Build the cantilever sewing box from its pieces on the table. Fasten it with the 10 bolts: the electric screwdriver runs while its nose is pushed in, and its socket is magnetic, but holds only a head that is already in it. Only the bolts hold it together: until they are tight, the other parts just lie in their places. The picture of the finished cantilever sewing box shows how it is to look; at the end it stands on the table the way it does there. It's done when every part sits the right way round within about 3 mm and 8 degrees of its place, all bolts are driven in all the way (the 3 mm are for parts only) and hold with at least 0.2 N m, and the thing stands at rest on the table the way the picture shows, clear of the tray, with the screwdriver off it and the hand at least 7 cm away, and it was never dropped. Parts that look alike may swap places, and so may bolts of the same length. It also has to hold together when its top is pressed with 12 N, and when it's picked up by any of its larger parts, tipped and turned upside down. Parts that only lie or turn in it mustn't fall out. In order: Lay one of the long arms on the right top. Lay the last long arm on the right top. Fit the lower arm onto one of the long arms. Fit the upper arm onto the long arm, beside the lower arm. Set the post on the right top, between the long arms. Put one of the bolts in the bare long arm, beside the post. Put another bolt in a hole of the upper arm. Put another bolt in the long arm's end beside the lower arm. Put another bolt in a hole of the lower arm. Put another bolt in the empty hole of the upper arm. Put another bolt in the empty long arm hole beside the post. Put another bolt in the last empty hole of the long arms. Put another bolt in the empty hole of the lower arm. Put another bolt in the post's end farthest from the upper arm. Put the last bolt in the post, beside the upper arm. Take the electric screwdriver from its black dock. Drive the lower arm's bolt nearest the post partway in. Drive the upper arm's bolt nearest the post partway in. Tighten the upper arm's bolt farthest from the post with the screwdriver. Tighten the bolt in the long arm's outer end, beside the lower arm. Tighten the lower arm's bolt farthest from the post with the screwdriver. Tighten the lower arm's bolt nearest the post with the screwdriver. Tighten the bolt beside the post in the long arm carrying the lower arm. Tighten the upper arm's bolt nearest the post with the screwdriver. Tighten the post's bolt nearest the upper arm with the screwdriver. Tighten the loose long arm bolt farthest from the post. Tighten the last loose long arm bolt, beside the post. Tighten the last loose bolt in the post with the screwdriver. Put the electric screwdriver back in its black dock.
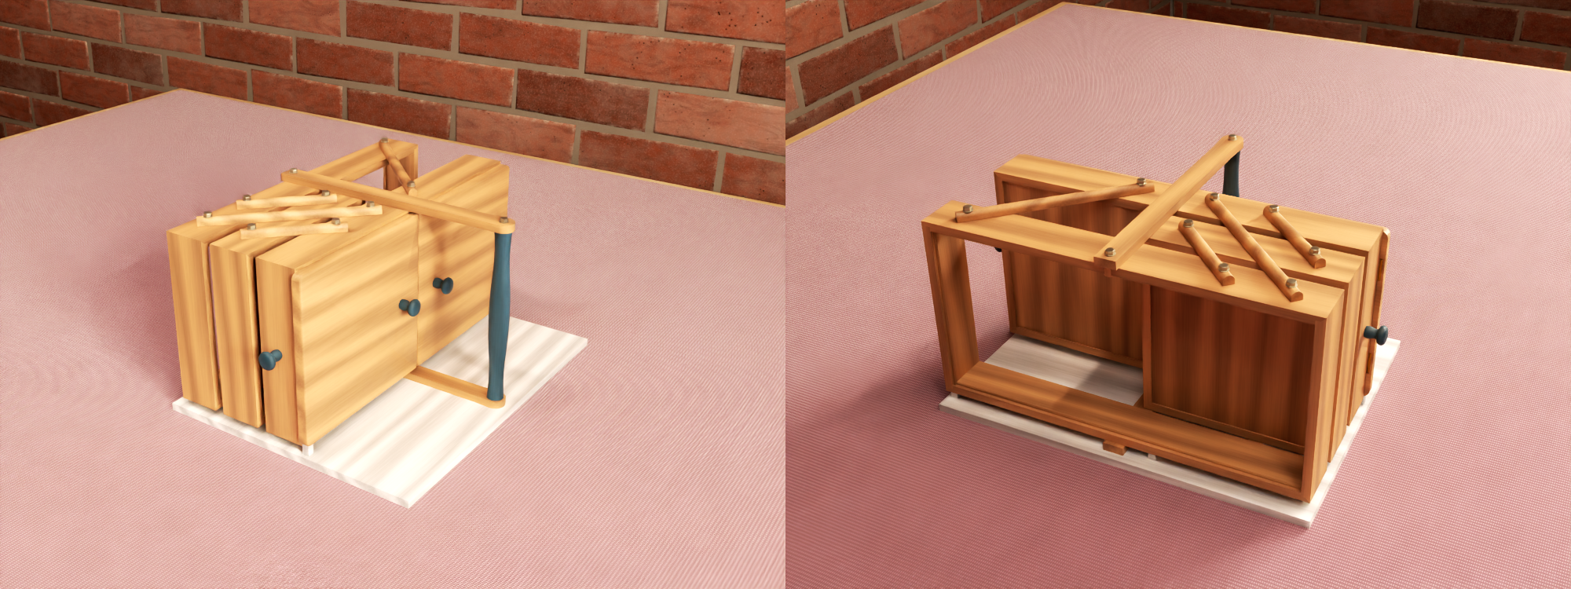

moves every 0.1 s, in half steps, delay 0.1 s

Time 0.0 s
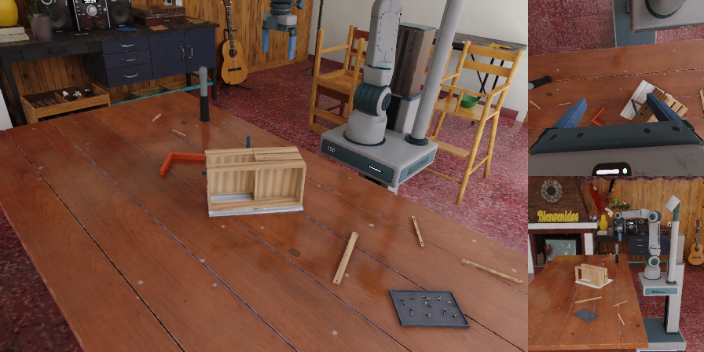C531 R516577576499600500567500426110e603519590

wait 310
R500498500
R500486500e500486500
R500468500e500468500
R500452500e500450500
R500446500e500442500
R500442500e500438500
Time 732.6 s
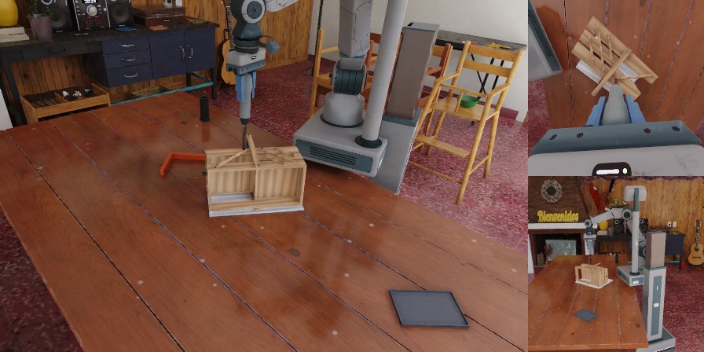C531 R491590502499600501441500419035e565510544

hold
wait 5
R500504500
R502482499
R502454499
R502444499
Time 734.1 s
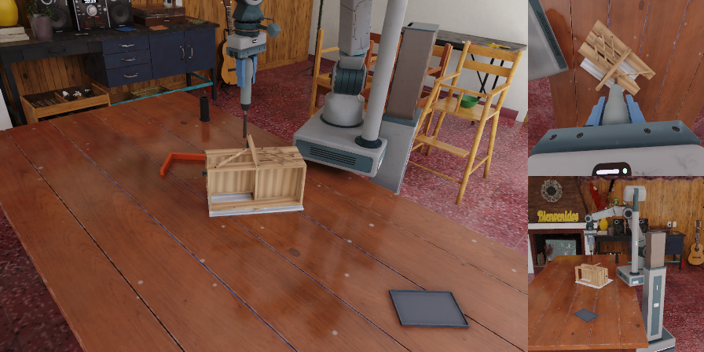C531 R491581507500600501441500419035e567506552

R507502589
R508502585
R507502564
R503500542
R501500519
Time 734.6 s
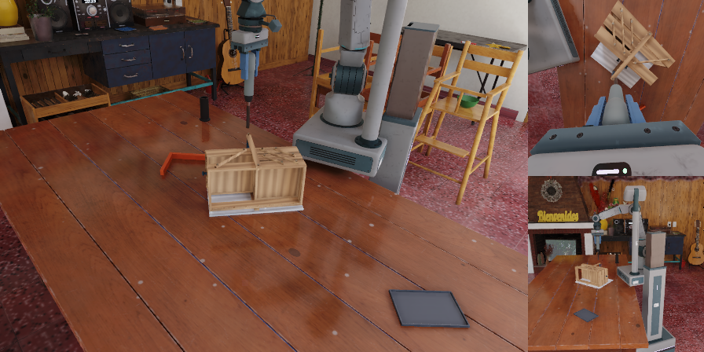C531 R493582526500600500441500419035e570502566

hold
R501498502
hold
hold
hold
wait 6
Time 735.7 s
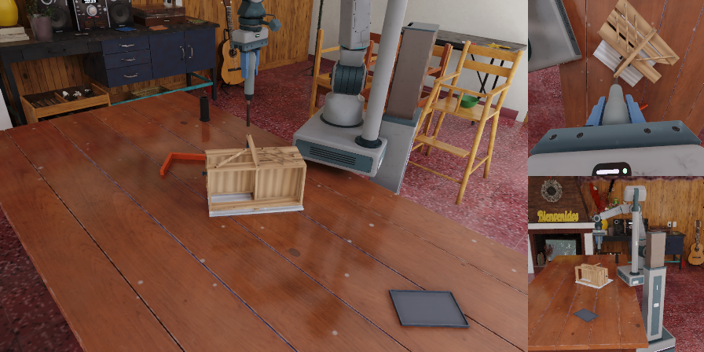C531 R493582528500600501441500419035e570502566

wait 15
R502504499
R502514499
R502522499
R502524499
R503520501
R503514501e502502489
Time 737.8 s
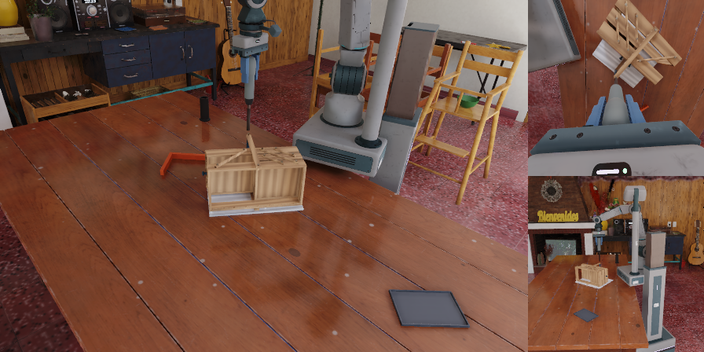C531 R493587527500600501441500419035e569502565

R502508499
R501506497
hold
R502506499
hold
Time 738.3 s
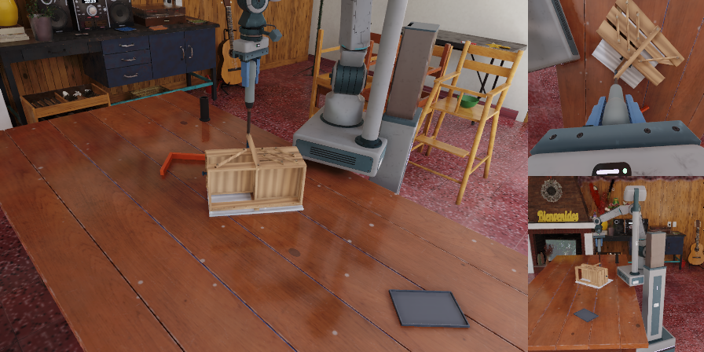C531 R493588527500600501441501419035e570503563

R502506499
hold
hold
hold
hold
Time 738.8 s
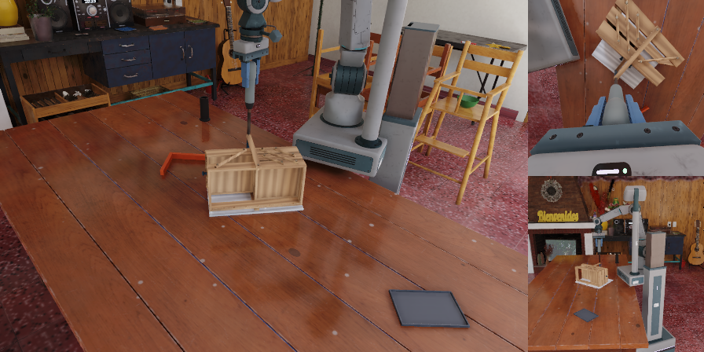C531 R494588527499600501441500419035e570503563

hold
hold
hold
hold
R500506500
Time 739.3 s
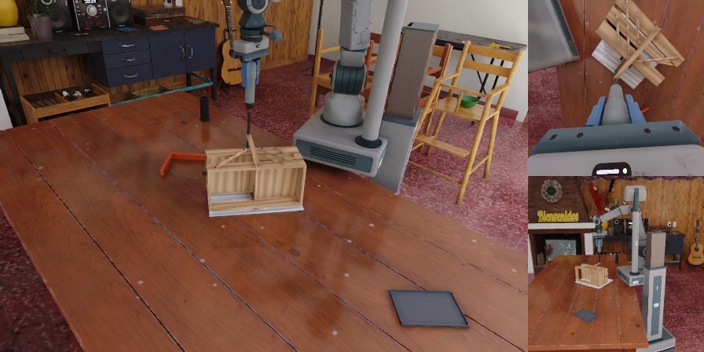C531 R494588527499600501441500419035e570503563

R500510500
R500512500
hold
R503508501
hold
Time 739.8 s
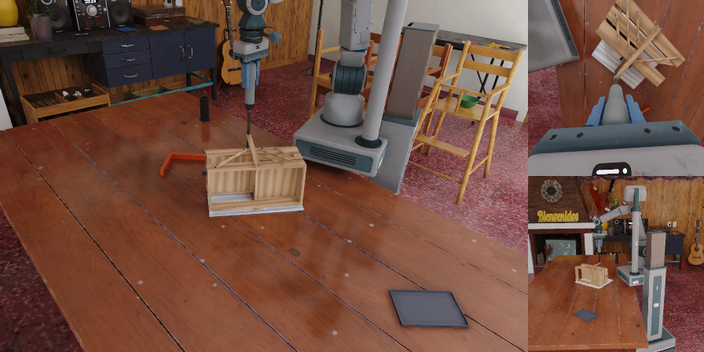C531 R494589527500600501441500419035e569503563

R502508499
R500508500
hold
hold
hold
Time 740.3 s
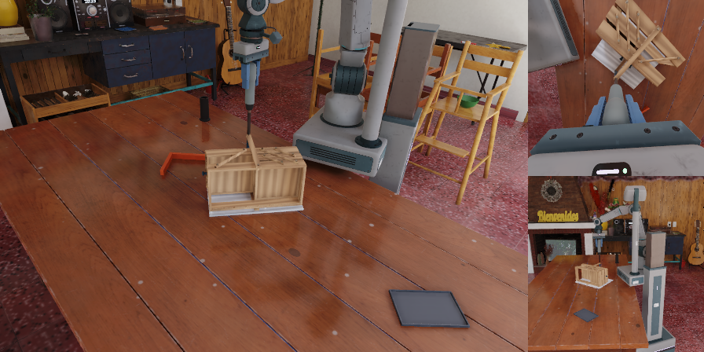C531 R494589527499600501441500419035e569503563

R500508500
hold
R500508500
hold
hold
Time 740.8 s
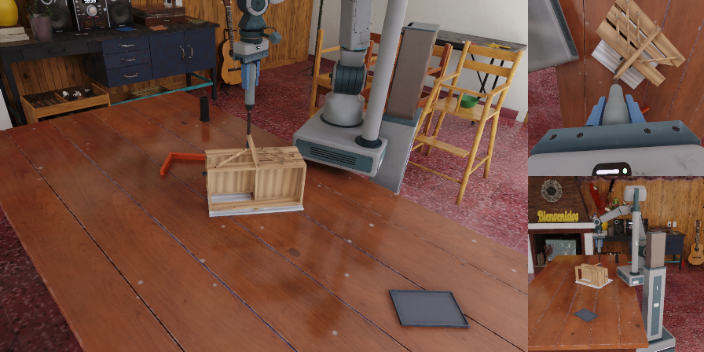C531 R494590527499600501441500419035e569503563

R500508500
hold
R500508500
hold
R502508499
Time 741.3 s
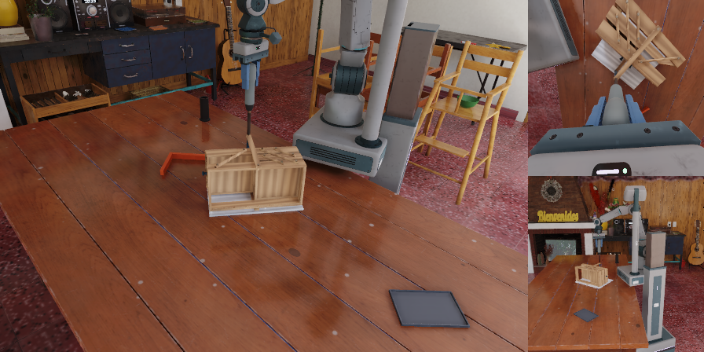C531 R494590527500600501441500419035e569503563

R502510499
hold
hold
hold
hold
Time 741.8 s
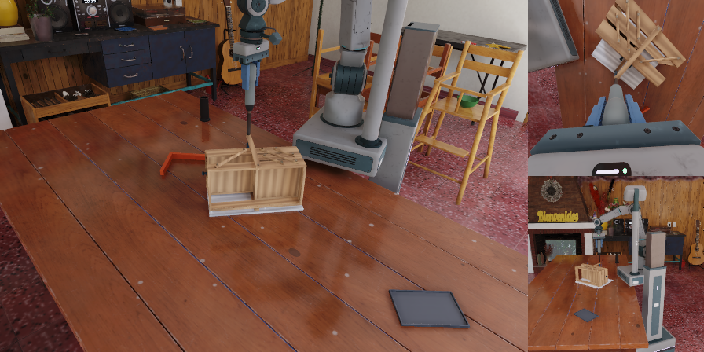C531 R494590527499600501441500419035e569503563

R500510500
hold
hold
hold
hold
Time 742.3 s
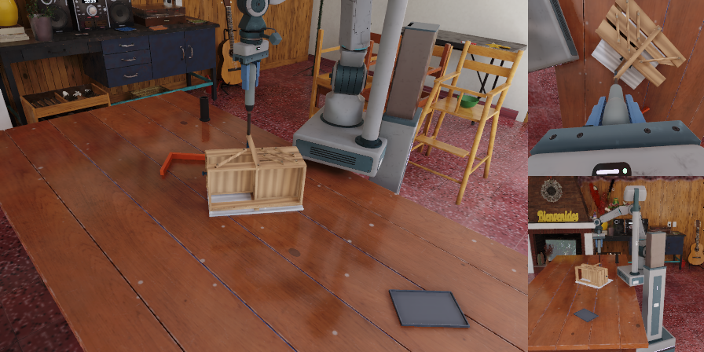C531 R494590527499600501441500419035e569503562

hold
hold
hold
hold
hold
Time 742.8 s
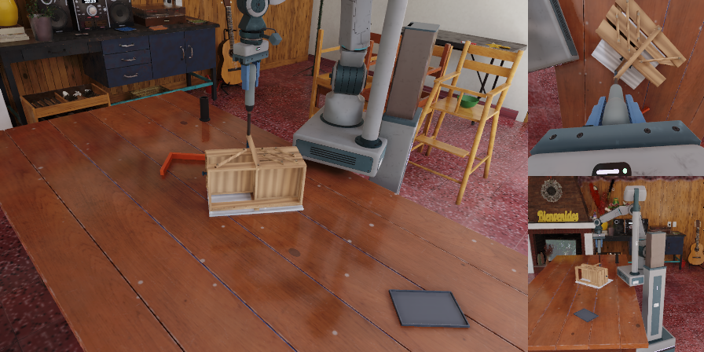C531 R494590527499600501441500419035e569503562

hold
hold
hold
hold
hold
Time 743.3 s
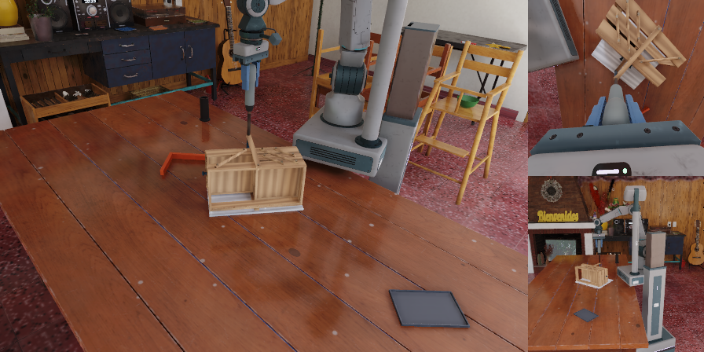C531 R494590527499600501441500419035e569503562

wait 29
R502506499
R500484500
R501456502
R501446502
R501452502
R500472500
